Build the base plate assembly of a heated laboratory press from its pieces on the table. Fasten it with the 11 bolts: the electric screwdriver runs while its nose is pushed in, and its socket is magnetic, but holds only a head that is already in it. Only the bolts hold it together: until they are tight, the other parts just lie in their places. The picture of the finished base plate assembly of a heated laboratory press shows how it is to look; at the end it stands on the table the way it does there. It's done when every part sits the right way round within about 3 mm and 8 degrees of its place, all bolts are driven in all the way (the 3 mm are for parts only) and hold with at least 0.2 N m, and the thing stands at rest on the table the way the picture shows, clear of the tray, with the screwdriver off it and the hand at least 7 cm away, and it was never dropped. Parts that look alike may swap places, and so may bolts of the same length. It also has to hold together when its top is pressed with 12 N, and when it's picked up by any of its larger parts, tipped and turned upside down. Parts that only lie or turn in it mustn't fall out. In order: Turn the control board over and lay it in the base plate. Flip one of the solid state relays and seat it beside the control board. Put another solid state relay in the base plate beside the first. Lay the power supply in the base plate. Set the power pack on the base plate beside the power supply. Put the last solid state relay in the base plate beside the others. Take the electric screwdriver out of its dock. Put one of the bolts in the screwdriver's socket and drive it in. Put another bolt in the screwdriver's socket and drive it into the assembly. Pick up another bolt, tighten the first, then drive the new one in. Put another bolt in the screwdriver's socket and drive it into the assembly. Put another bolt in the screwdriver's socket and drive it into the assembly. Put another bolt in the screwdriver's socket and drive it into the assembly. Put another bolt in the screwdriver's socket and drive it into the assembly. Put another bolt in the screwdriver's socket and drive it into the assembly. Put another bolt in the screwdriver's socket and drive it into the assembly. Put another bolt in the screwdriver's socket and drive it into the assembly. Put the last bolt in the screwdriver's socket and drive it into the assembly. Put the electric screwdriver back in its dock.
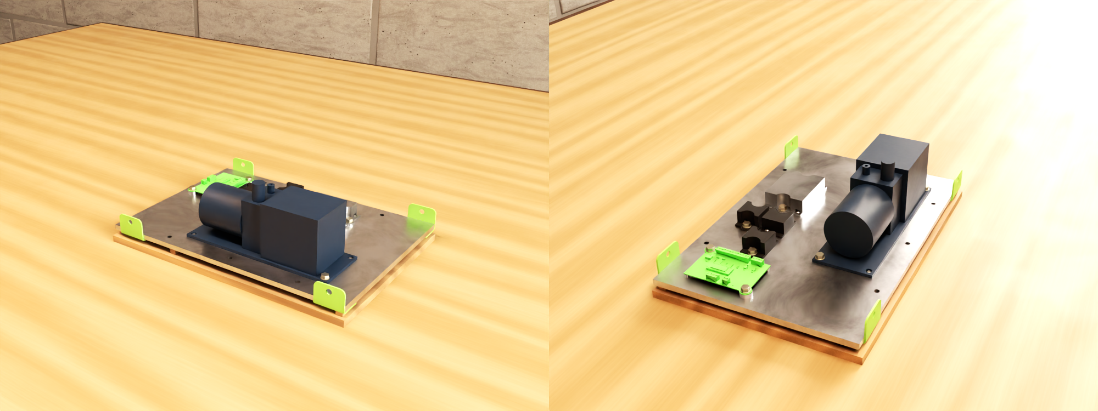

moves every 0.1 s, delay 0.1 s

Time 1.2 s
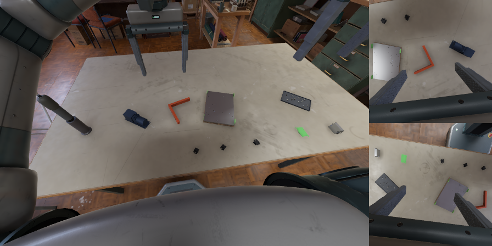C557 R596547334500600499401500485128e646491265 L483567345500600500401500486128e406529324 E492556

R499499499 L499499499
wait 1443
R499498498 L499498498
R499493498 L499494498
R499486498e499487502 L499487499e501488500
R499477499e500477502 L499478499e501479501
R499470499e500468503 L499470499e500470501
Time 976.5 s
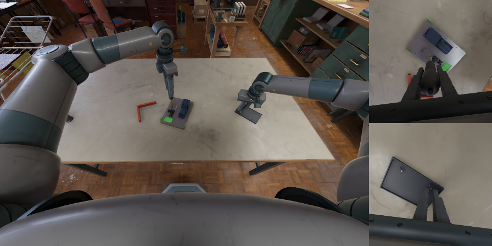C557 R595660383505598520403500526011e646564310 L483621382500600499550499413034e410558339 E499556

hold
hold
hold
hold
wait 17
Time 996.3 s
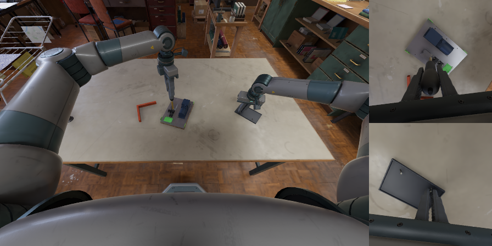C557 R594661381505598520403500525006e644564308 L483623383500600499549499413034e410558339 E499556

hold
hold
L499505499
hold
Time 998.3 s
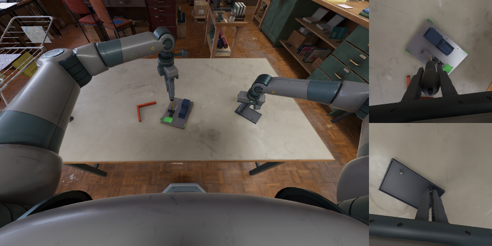C557 R594661381505598520403500525006e644564308 L483624383500600499550499413034e410559339 E499556

hold
hold
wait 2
Le501513499
hold
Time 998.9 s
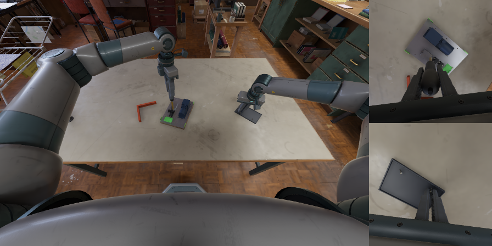C557 R594661381505598520403500525006e644564309 L483624383500600499549499413034e410559339 E499556

hold
hold
hold
hold
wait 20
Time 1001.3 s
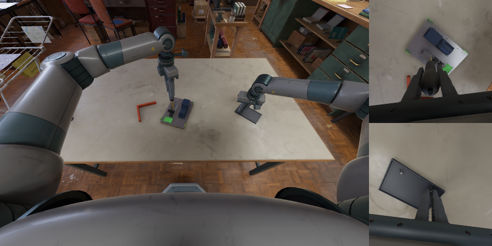C557 R594661381505598520403500525006e644564309 L483624383500600499549499413034e410561339 E499556

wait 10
R500496501
R502491503
R506490507
R511493512
R512500512
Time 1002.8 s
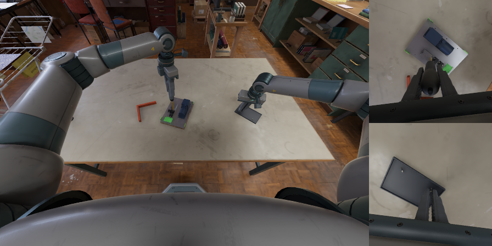C557 R595659382505598520403500525006e644563308 L483624383500600499549499413034e410561339 E499556

R509505508
R504506503
R501504500501500499514
R499501500501500499505
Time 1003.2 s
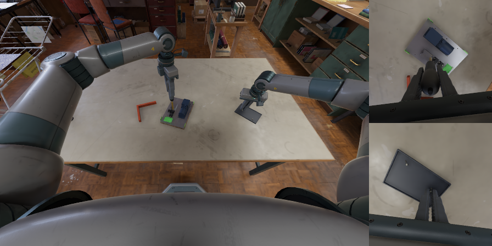C557 R598660386505598519403500525006e644564309 L483624383500600499549499413034e410561339 E499556

hold
R499499499500500500500
hold
hold
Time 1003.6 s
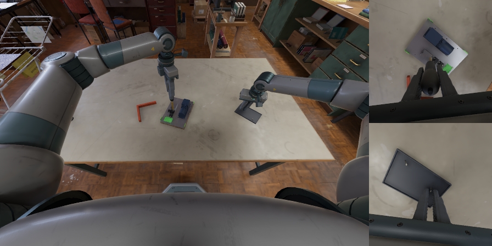C557 R599660386505598520403500525011e644564309 L483624383500600499549499413034e410561339 E499556

hold
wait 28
R499493499
R499485499
R499479499500503501500
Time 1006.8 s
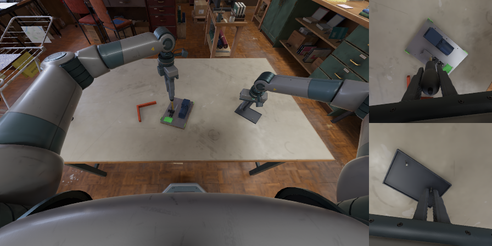C557 R599660386505598520403500525011e644564309 L483624383500600499549499413034e410561339 E499556

R499479499499509502500
R499484499499515503500
R499489499498520504500
R499494498498522505500
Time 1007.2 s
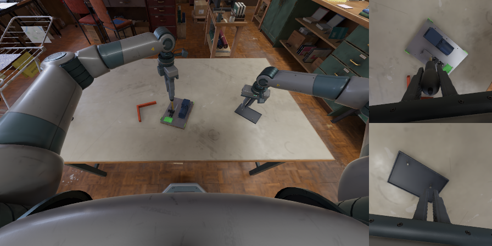C557 R599654386505598519406498533011e645561308 L483624383500600499549499413034e410561339 E499556

R499497498498523505500
R499499497498523505500
R498499498498523504500
R499499498498523504500
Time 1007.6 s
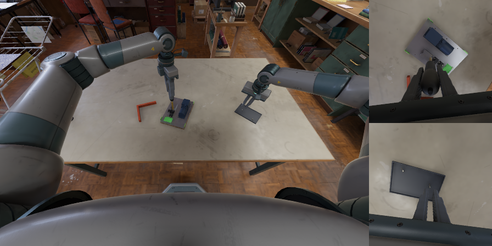C557 R598652385504599515418494557011e645562308 L483624383500600499549499413034e410561339 E499556

R499499498498524504500e496500505
R499499498498524504500
R499499498498523504500
R499499497498523503500
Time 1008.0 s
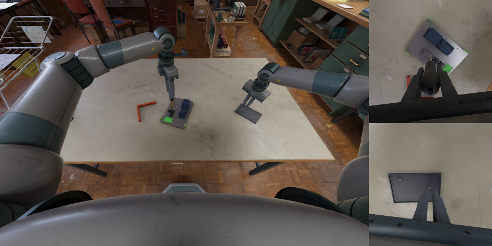C557 R599652385503599512437492577011e644562309 L483624383500600499549499413034e410561339 E499556

R499499497498523503500
R498499498497524503500
R498499498497524503500
R498500498497523502500
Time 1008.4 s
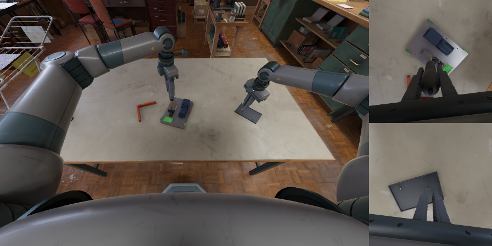C557 R598652384502600509461493592011e643562310 L483623383500600499549499413034e410561339 E499556

R499500498498523502500
R499499498498523502500
R499499498497524502500
R499499498497523502500
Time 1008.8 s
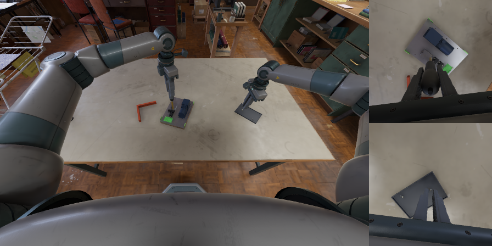C557 R598653383501600505487495599011e642563311 L483623383500600499549499413034e410561339 E499556

R499499498497523501500
R499499498497523501500
R499499498497524501500e495499505
R499499498497524501500
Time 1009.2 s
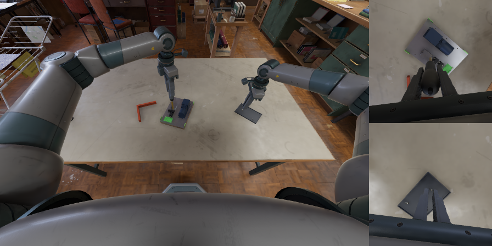C557 R598652383500600501515499599011e641564312 L483623383500600499549499413034e410561339 E499556

R499498498497524500500
R498499498497523500500
R498499498497523500500
R499499497497523500500
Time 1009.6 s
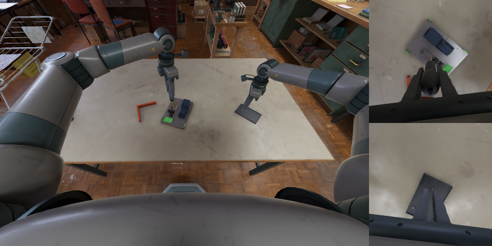C557 R591650376499600498542503591011e633561306 L475621377500600499549499413034e403558333 E499556

R500499497497524500503
R499499497497524500500
R499499498497524499500
R499499498497523499500
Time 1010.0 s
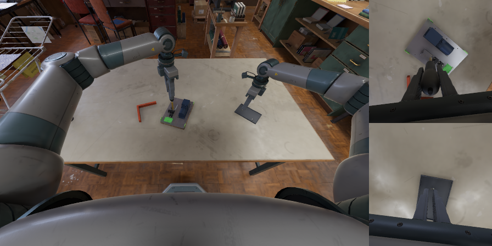C557 R591650375498600494565506575011e632562307 L475621377500600499549499413034e403558333 E499556

R499499498496523499503
R498499497496523499497
R498498497496523498500
R498498498496523498500
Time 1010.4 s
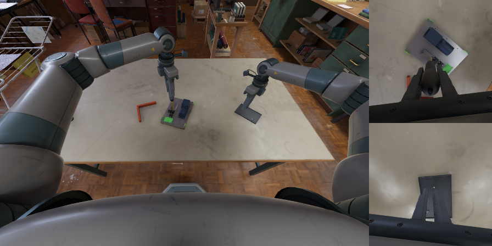C557 R591650374497600491583508555014e631563308 L475621377500600499549499413034e403558333 E499556

R499498498496524498496
R499499498496524498509
R499499497497524497500
R499499497496523497497e495498506
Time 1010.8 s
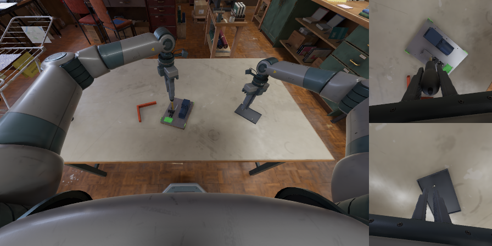C557 R590650374496599487595508529013e630563309 L475621377500600499549499413034e403558333 E499556

R498499498496523497500
R498500498496523497500
R498501498496523497500
R499504498496522497500
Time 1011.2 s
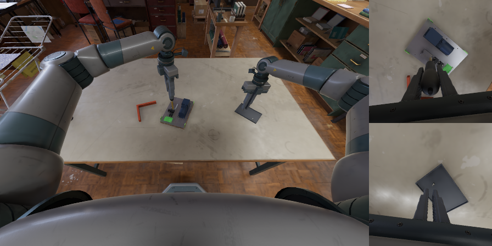C557 R597652380495599484600505502010e636564317 L483623383500600499549499413034e410560339 E499556

R499507498496520497500
R499509499497515497500
R500512499498511498500
R500510499
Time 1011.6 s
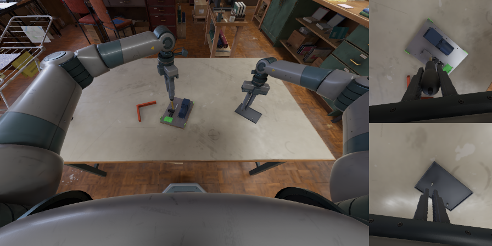C557 R597654379494598481598501478010e635565318 L483623383500600499549499413034e410560339 E499556

hold
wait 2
R499499499
hold
hold
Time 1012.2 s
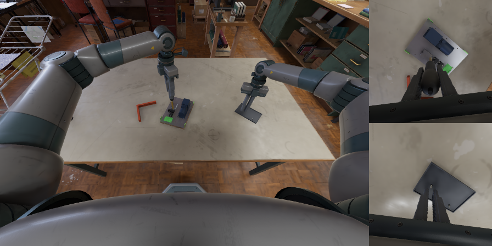C557 R597657379494598480596501473010e634567318 L483623383500600499549499413034e410560339 E499556

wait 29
R499501500
R499502500500499499500
R499504500
R499504500
R499504500
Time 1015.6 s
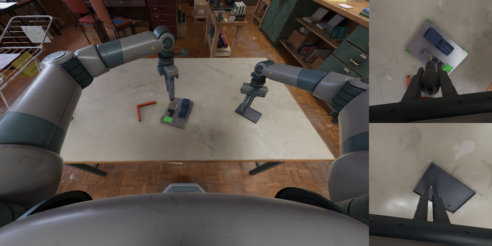C557 R597658379495598480597500474010e634567318 L483623383500600499549499413034e410560339 E499556

R499503500
R499502499
R499502499
R499502499
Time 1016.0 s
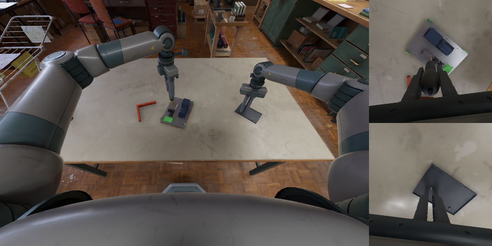C557 R597659380495598480597500474010e633568319 L483623383500600499549499413034e410560339 E499556

R499502499
R499501499
R499499499 L499498499
hold
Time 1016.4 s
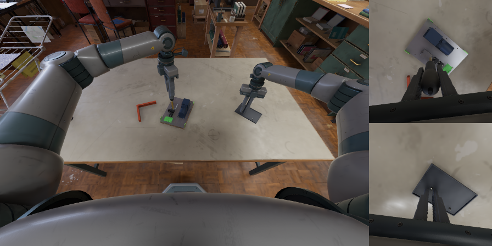C557 R597660380495598480597500474010e633568319 L483623383500600499549499413034e410560339 E499556

hold
hold
hold
hold
hold
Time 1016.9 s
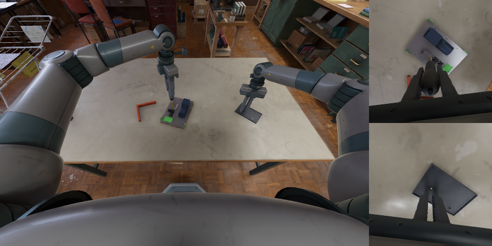C557 R598661380495598480597500475010e635570320 L484624383500600499550499413034e411561339 E499556

hold
L499502499
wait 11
R500499500
hold
R500500500
hold
R499500499500500500497
hold
R499500499500500500497
hold
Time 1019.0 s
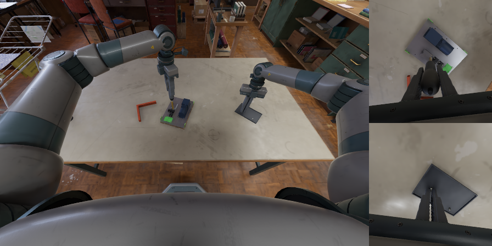C557 R598661381495598480597500475005e635570320 L484624383500600499550499413034e411561339 E499556

hold
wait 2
R500500499500500500509
hold
hold
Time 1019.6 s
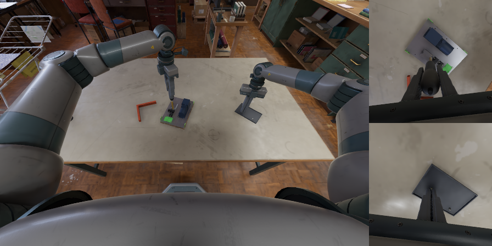C557 R598661381495598480597500475002e635570320 L484624383500600499550499413034e411561339 E499556

hold
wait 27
R499500499500500500490
R499495499 L499499499
R498487499501499500500 L500494499
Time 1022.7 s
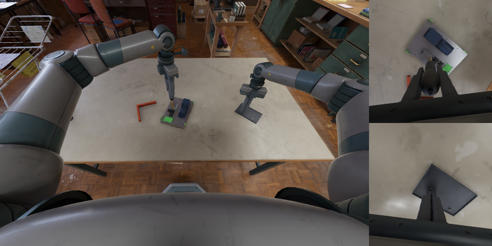C557 R598661381495598480597500475002e635570320 L484624383500600499550499413034e411561339 E499556

R495477498502496503500 L500487499
R490470496503492507500 L500480499
R485470495503488511500 L500469498
R481475494504485513500 L500462498
